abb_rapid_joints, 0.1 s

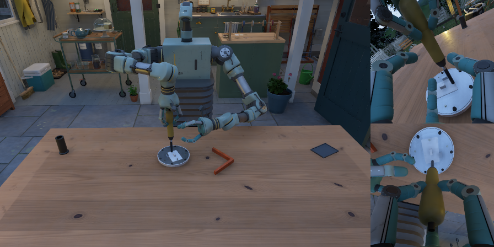R joints 103 22 -98 89 -110 107 -46, 518 -84 955, -4 0 -100, -22 -98 1, 22, tips 0 -20 145, 17 9 145, -16 9 146. L joints 33 33 -50 105 -78 25 -157, 508 -25 896, 35 -94 0, -94 -35 0, 58, tips 0 37 147, 32 -18 147, -32 -19 147. Torso joints 301. Base. Camera 1532 -4 1545, -86 -1 -51, 0 100 -1
T_ROB_R: MoveAbsJ [103.1,22.1,-97.9,89.1,-109.9,107.1,-45.5], vmax, fine, tool0;
T_ROB_R: g_MoveTo 22.2;
T_ROB_R: Set_thumb [0.0,-19.7,145.2];
T_ROB_R: Set_index [17.2,8.8,144.7];
T_ROB_R: Set_middle [-15.7,9.4,145.8];
T_ROB_L: MoveAbsJ [33.0,33.1,-49.9,105.2,-78.0,25.0,-156.8], vmax, fine, tool0;
T_ROB_L: g_MoveTo 58.2;
T_ROB_L: Set_thumb [0.0,37.1,146.8];
T_ROB_L: Set_index [32.0,-18.3,146.6];
T_ROB_L: Set_middle [-32.3,-18.7,146.7];
Set_torso [301.4];
Set_base [0.0,0.0,0.0];

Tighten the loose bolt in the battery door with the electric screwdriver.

T_ROB_R: MoveAbsJ [103.2,22.3,-97.4,89.4,-110.3,107.4,-41.5], vmax, fine, tool0;
T_ROB_R: g_MoveTo 7.2;
T_ROB_R: Set_thumb [2.0,9.4,127.2];
T_ROB_R: Set_index [-13.5,-13.8,119.4];
T_ROB_R: Set_middle [12.5,-8.3,124.8];
T_ROB_L: g_MoveTo 58.3;
T_ROB_L: Set_thumb [0.0,37.1,147.0];
T_ROB_L: Set_index [32.5,-18.5,146.4];
T_ROB_L: Set_middle [-32.9,-18.9,146.5];
Set_base [0.0,-0.1,0.0];
